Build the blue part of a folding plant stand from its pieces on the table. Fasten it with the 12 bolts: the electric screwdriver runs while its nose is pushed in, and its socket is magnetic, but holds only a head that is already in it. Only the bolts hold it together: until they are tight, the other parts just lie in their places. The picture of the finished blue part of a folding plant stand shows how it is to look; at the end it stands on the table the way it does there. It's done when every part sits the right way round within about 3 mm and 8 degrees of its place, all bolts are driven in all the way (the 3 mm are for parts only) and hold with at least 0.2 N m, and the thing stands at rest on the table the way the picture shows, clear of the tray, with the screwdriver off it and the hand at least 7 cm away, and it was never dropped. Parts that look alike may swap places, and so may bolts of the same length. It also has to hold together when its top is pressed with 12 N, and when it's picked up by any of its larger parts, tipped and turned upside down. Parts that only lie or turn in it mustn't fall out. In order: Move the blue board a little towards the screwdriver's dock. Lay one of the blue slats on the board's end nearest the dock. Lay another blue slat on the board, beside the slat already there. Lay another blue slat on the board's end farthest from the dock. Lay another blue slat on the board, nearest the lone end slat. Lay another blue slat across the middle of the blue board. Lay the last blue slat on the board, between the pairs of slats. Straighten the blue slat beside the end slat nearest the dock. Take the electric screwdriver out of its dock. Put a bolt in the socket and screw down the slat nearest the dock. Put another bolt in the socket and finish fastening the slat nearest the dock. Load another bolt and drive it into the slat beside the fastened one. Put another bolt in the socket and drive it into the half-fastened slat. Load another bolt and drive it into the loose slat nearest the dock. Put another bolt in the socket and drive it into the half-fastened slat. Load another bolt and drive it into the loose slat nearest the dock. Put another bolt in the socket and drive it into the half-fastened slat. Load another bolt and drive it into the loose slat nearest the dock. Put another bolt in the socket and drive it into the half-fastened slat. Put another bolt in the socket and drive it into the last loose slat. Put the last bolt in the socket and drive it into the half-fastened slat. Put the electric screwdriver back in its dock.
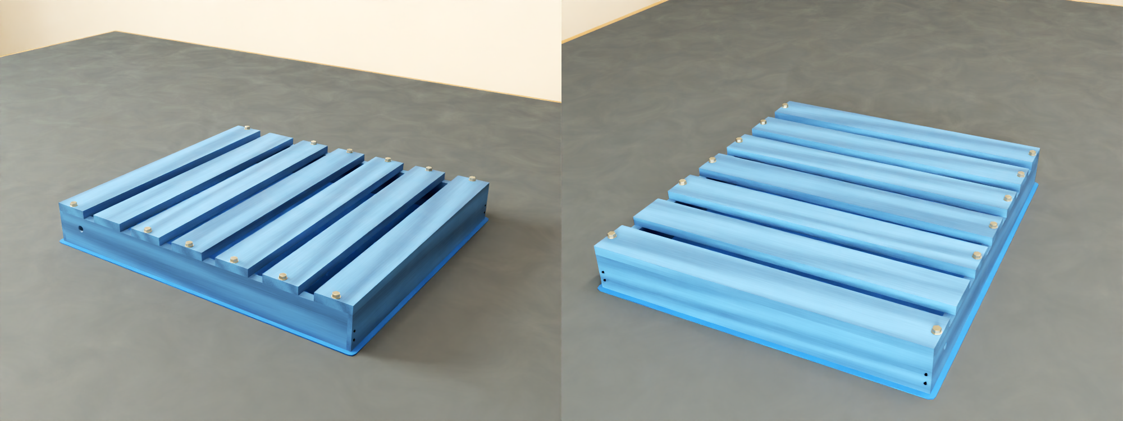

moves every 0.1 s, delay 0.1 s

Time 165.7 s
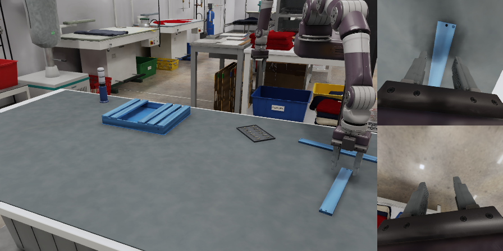C523 R607610732500600500401500490050e619486720 L618626459500600501581500441049e621516503

L500500500
hold
hold
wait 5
L500501500
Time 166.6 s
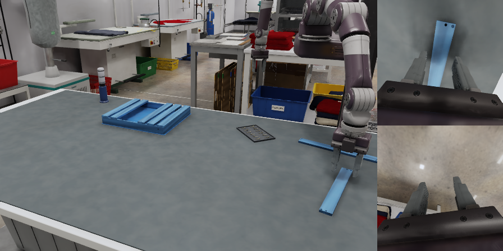C523 R607610732500600500401500490050e619486720 L617627459500600500581500441049e621516503

L500504500
L500508501499499500500
L499510501
L499509501
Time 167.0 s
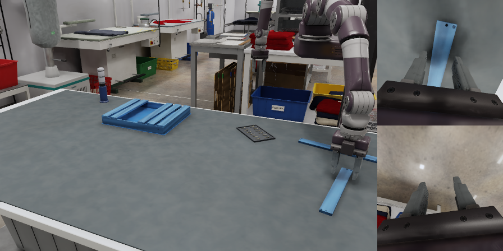C523 R607610732500600500401500490050e619486720 L617630458501600500581500442049e621520504

L500507500
L500504501
L500502501
hold
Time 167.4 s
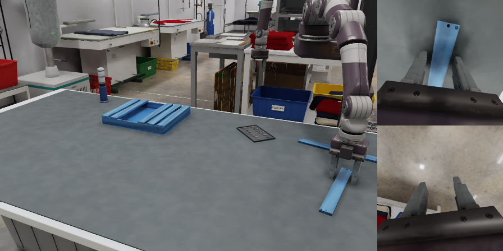C523 R607610732500600500401500490050e619486720 L617633458501600500581499442049e621523504

hold
L501499501500500500472
hold
hold
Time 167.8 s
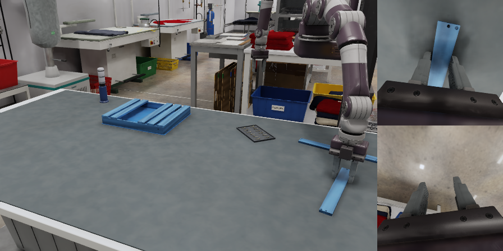C523 R607610732500600500401500490050e619486720 L617633458501600500581499442031e621522504

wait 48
L500498500
L500496500
L501493501
L501490502
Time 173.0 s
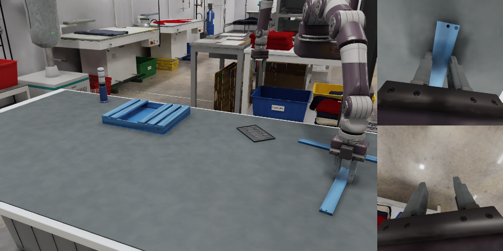C523 R607610732500600500401500490050e619486720 L617632458501600500581499442031e621521504

L498487505500501500500
L493485509500503500500
L487485516500505500500
L482486524500508500500
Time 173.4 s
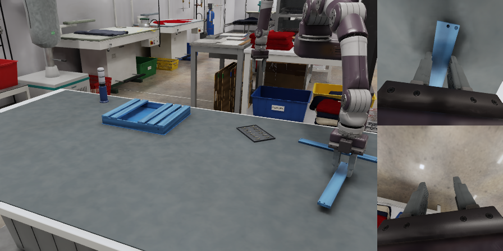C523 R607610732500600500401500490050e619486720 L615626461501600499579499439031e618513504

L477487531501510500500
L472488536501511500500
L470489538501512501500
L469490539501512501500
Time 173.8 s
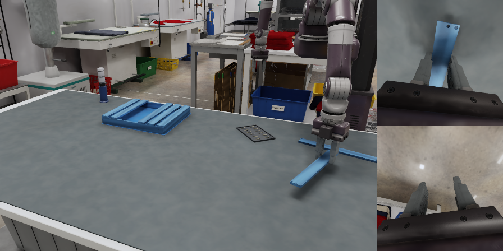C523 R607610732500600500401500490050e619486720 L604621475501600499569499427031e609501509

L469490540501512500500
L469489540500513500500
L469489539500513501500
L469490540501512501500
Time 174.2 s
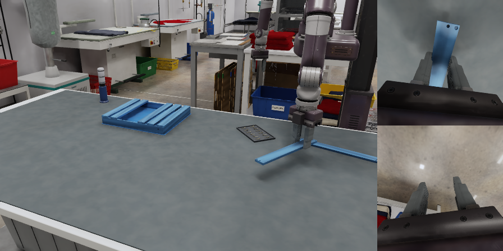C523 R607610732500600500401500490050e619486720 L590617492501600499553498416031e598493517

L469490540501512500500
L469490540501512500500
L469490541501513501500
L470489540501513501500
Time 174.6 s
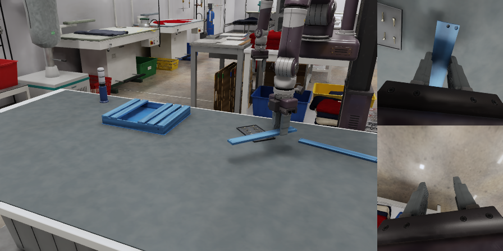C523 R607611732500600500401500490050e619486720 L575613510501600499537499407031e585487528

L470489539501512500500
L468489539501512500500
L468489539501513501500
L469490540501513501500
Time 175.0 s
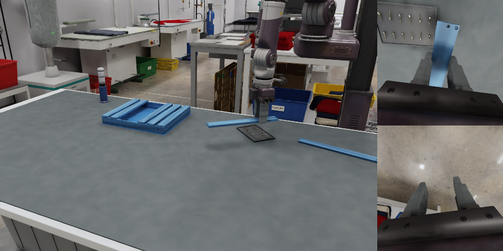C523 R607611732500600500401500490050e619486720 L561608527501600499518499402031e575483542

L471490540501512501500
L471490539501512501500
L473491535501511500500
L477492529501509500500
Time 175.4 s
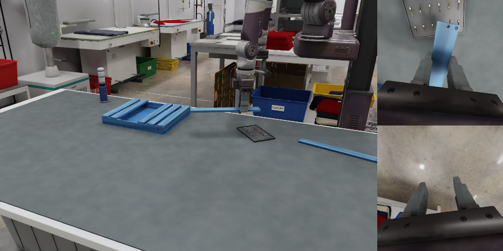C523 R607611733500600500401500490050e619486720 L548604545500600499499499400031e568480556

L483493522501507501500
L489495514501505501500
L494497507
L498499503
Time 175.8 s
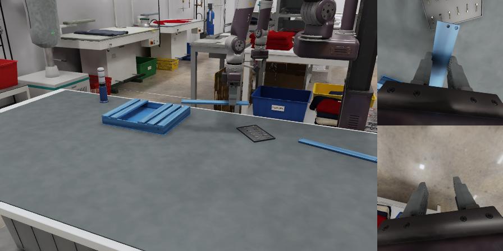C523 R607611733500600500401500490050e619486720 L542602553500600500490500401031e566479561

hold
hold
hold
hold
B501498503
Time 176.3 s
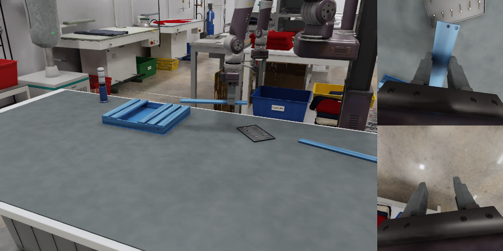C523 R607611733500600500401500490050e619486720 L541602554500600500490500401031e566479561

B504496509
B508493516
B511490523
B514487529
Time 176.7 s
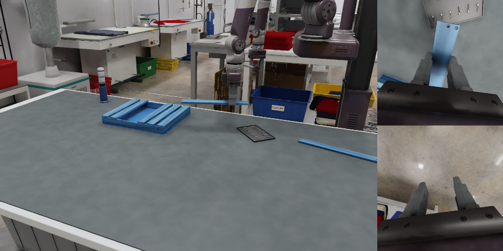C523 R600610734500600500401500485050e613486722 L543602552500600500495500400031e567479561

B516484535
B519481542
B522479547
B525477552
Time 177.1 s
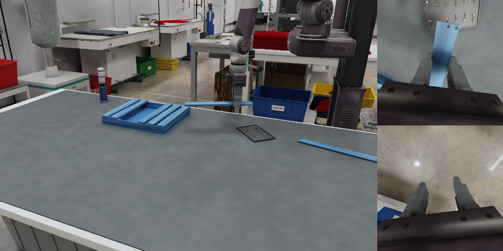C523 R581610736500600500404500473050e595486726 L548602548500600500507500400031e570479560

B528475557
B530473562
B532472567
L501499500 B534470570
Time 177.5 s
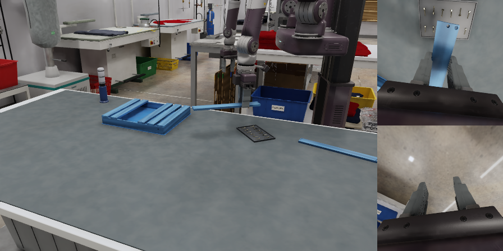C523 R553611735500600500411500455050e568486727 L555602544500600500526500403031e575479560

B535469573
B536468576
B538466579
B539466580
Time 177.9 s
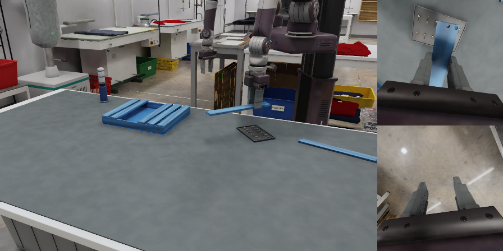C523 R518611725500600500424500435050e535486722 L565602541500600500548500412031e581479561

B540466581
B540465582
B540465582
B540465582
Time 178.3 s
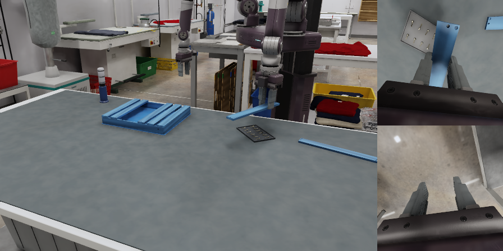C523 R485611707500600500442500418050e502486707 L577602540500600500569500427031e587479563

B539466581
B539466580
B538467577
B536468575
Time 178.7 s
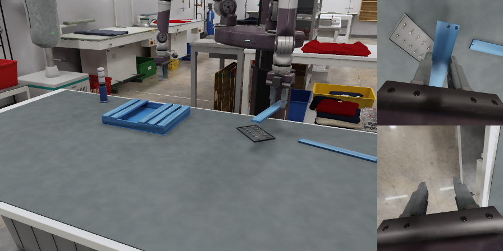C523 R457611681500600500464500407050e474486686 L588602542500600500584500446031e592479567

B534469572
B533470569
B532472565
B529474560
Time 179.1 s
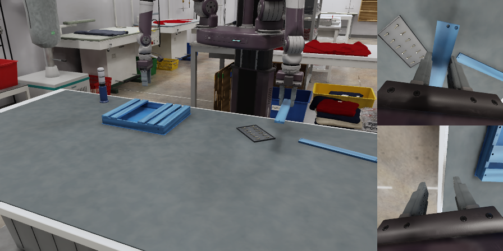C523 R440611654500600500485500401050e455486662 L597601546500600500594500466031e596479572

B526476556
B524478551
B522480545
B519483539
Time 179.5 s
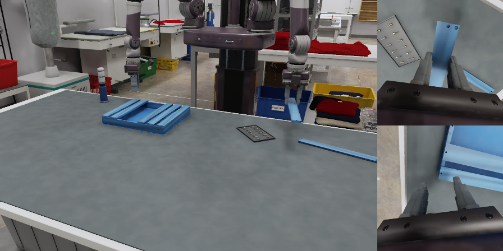C523 R431611632500600500501500400050e445486642 L603602550500600500598500481031e598479575

B515485533
B512488527
B510491521
B507494514
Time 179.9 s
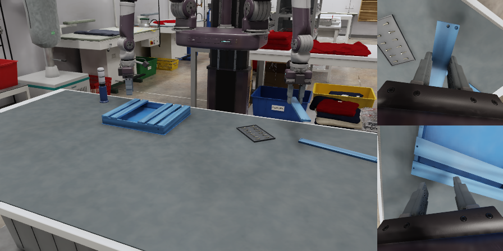C523 R427611619500600500510500400050e440486631 L606602553500600500599500490031e599479577

B503497507
hold
hold
hold
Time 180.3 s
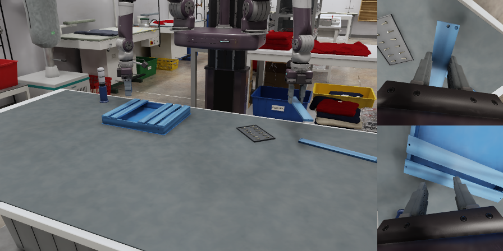C523 R427611617500600500511500401050e440486629 L607602553500600500600500491031e599479578

hold
hold
hold
hold
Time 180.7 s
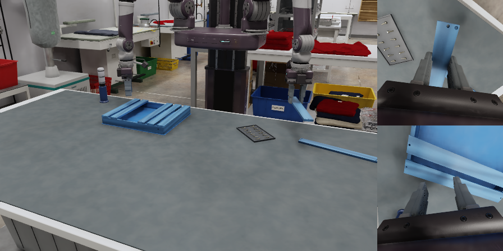C523 R427611617500600500511500401050e440486629 L607602553500600500600500491031e599479578

hold
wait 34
L500499500
R497499498498500502500 L499500497498502499500
R494499493497501504500 L498502492496505499500
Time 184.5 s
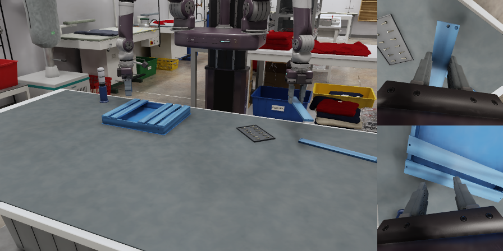C523 R427611617499600499511499401050e440486629 L607602552501600499599499490031e598479578

R489498487494502507500 L497504484494508498500
R484496481490503510500 L495506477491511496500
R479493474487503512500 L492507469487516495500
R476490469484503514500 L489507463484519494500
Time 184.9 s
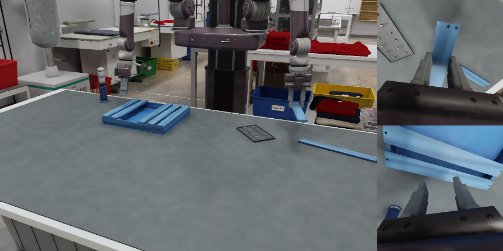C523 R420609608485598486508487401050e441485629 L604605542504599485596492472031e595483575

R477486466482504515500 L487506460483520493500
R481483464480504514500 L485504459483520492500e487514489
R488480462478502509500 L482502461482520491500
R497479460476500504500 L480499462482520491500
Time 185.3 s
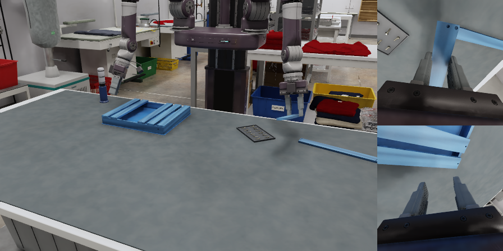C523 R411602591466585460508460409050e443486627 L597607524507591460581471450031e589489571

R509479461475498498500 L476497466483520491500
R519478463476495493500 L472496469483519492500
R528479467478494488500 L467495472483519494500
R535480471480493484500 L462494476483519497500
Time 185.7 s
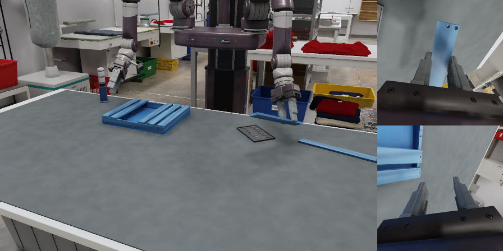C523 R419593575476569432506431428050e444486627 L585607510502578437559448438031e583496569

R539479475481491482500 L455492481484520502500
R542479480483490480500 L450493487487521506500
R544480487487489478500 L448493494489520508500
R546480492489488477500 L447493500490520510500
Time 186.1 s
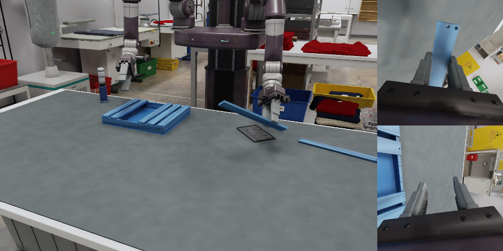C523 R437585565504554416492416446050e444486626 L564604503477563426544438435031e577502568

R546480497491488476500 L447493506492520511500
R546481501494487475500 L447492511494520511500
R544481505497486475500 L449492517495520512500
R542481509499486476500 L450492521497520513500
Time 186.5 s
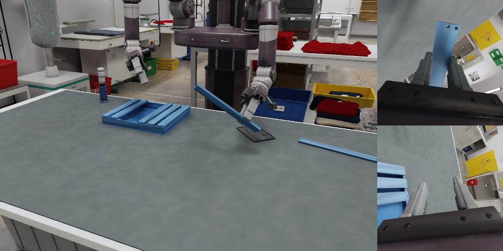C523 R456576565536539415470419450050e444486625 L540601508447550431534438429031e573506567

R541481514501486476500 L453493526498520513500
R539481518502486476500 L455493530499520513500
R536481521504485477500 L458493534501520512500
R534481523506484478500 L461493537503520512500
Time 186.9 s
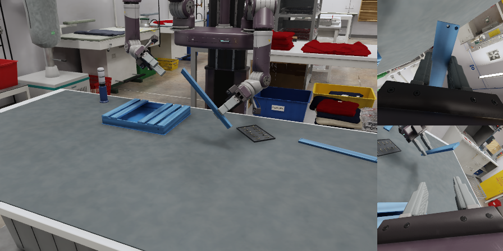C523 R473568572563524427455434439050e444486624 L520599520421537451522443421031e569511567

R531482524507484479500 L465493541504521512500
R528483525509484480500 L468492545505521512500
R526484526510485482500 L472492548507521512500
R525484525509485483500 L477492549508522512500
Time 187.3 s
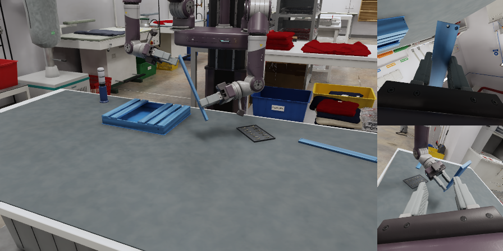C523 R486561582583511446454457422050e444487623 L506596539405525480506452412031e565515567

R523486520508487486500 L482492550509522511500
R520490514506490490500 L486492551510522510500
R517493508504494493500 L491491551510522509500
R514496503502497496500 L495490549510522508500
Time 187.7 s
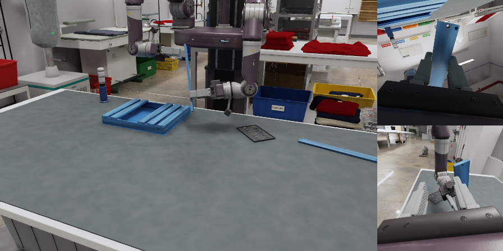C523 R495556588591501459461473412050e447488620 L499593561402511514483464408031e561520568

R510498501501498498500 L498491542509519506500
R506499500 L500494535508515505500
L501495524506511504500
L501496515504507502500
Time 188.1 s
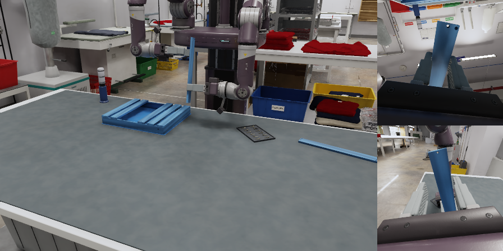C523 R497556588592500460462474411050e449488618 L499590576407500537464473411031e558523569

R500500500 L501498508
L501499503
hold
hold
hold
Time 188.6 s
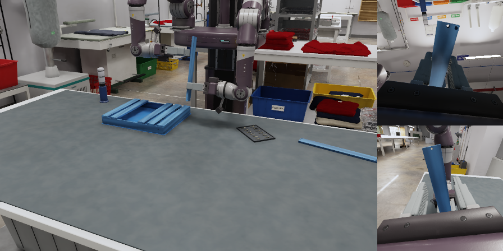C523 R497556587592500460462474411050e449488618 L499590578408500540462474411031e557523569

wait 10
R501499501
R503499500
R506499499
R510499499
R513499498
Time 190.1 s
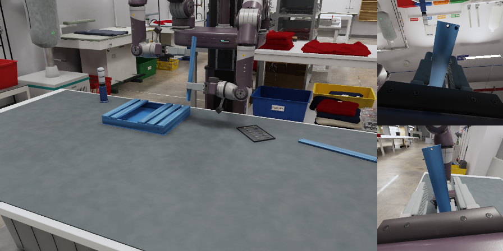C523 R499556587592500460462474411050e451488617 L499590578408500540462474411031e557523569

R514498497
R513498497
R510499498
R507499499
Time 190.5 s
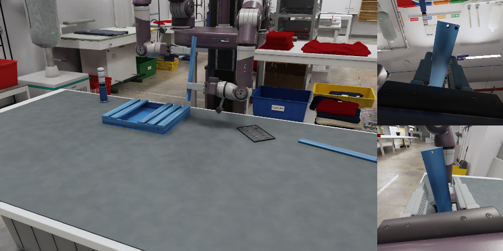C523 R505556585592500460462474411050e455488615 L499590578408500540462474411031e557523569

hold
R501499501
R501499501500500500472
hold
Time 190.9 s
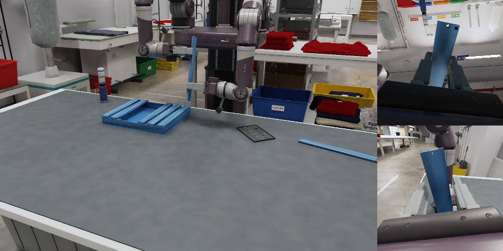C523 R506556585592500460462474411050e456487614 L499590578408500540462474411031e557523569

R500499501
hold
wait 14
L500499501501501501500
hold
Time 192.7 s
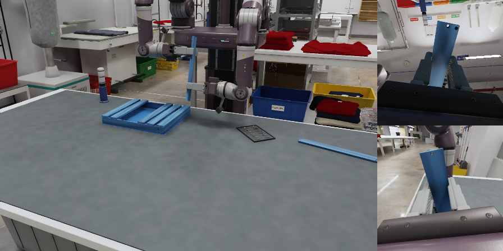C523 R506556585592500460462474411032e456487615 L499590578408500540462474411031e557524569

hold
L501499501500500500500
hold
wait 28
L501499501500500500518
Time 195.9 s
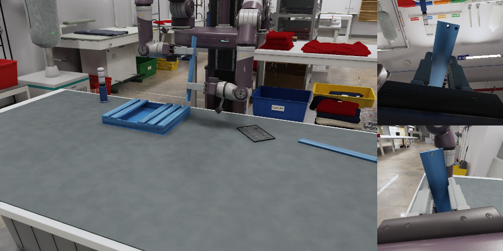C523 R506556585592500460462474411032e456487615 L499590578408499540461474411031e557524569

hold
hold
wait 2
L502499500
R500499501 L504499499
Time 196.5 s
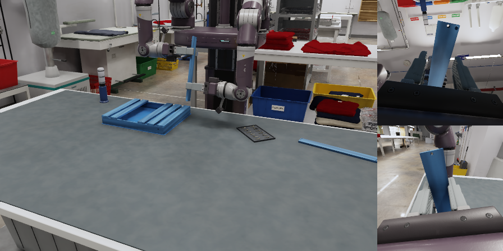C523 R506556585592500460462474411032e456487615 L499590578408499540461474411049e558524569

R498500502 L507499498
R497500501499501501500 L511499496
R495502498497502503500 L515499494499498500500
R494505494495504506500 L517500492498495499500
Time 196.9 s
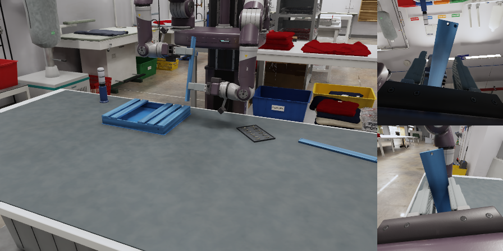C523 R505556585591501459461473412032e455487615 L503590576408499539462474411049e562523568

R492509489493506510500 L517502491496490497500
R490513485490509514500 L517503489494486496500
R487516482488511517500 L517503488493482495500
R485518479488511520500 L516504487491478494500
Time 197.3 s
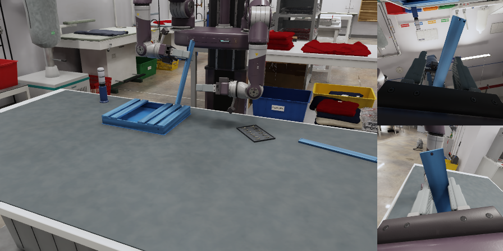C523 R500561579586510449458455421032e454487616 L511591571403506522477469408049e570519567

R483520479488511522500 L517505486491476493500
R480521480489511523500 L519505485491476492500e512491502
R478521482491510524500 L520506485492476491500
R476522484492510525500 L522506485493476490500
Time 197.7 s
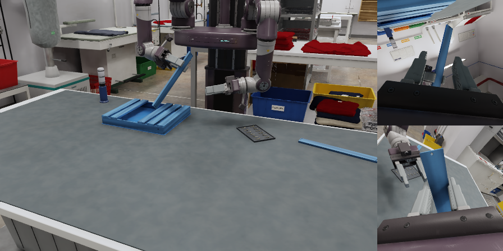C523 R492570569570525434467429438032e455487615 L519593564403517484507457410049e576515569

R475522487493509526500 L524506484494476489500
R473520489495508527500 L525506483495475489500
R471521492497507527500 L527506483496476488500
R470522496499505527500 L529506483498476488500
